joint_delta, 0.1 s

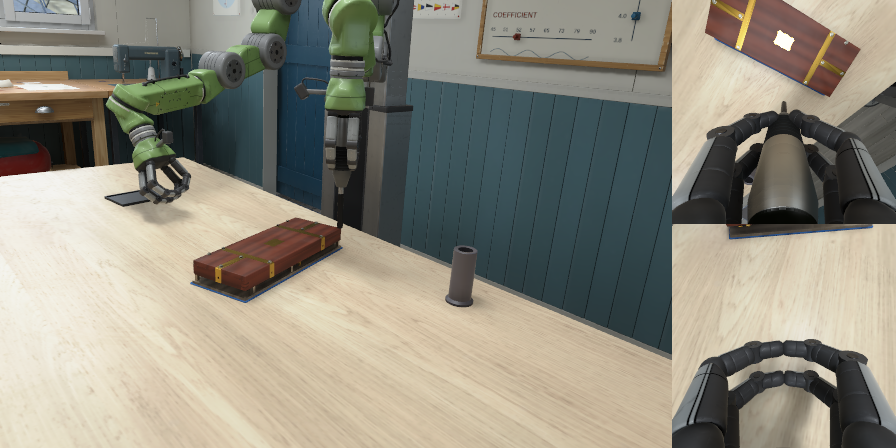R joints -15 19 43 22 68 -102 28, 546 77 52, -15 56 -81, 97 26 0, 0, tips 18 -6 130, 18 5 130, -18 6 130, -18 -7 130. L joints 43 -10 93 29 56 -144 58, 408 500 210, 1 1 -100, -73 -69 -1, 10, tips 21 12 144, 18 -14 145, -18 -11 144, -18 12 144. Torso joints 710. Base. Camera 1059 1239 423, -62 -72 -32, -76 64 5

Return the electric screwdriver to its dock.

R500500499500500501499500t500501500i500498499m500497499r500502498 L519600494425536455527490t498483492i500526487m500522488r500476488 B500500500
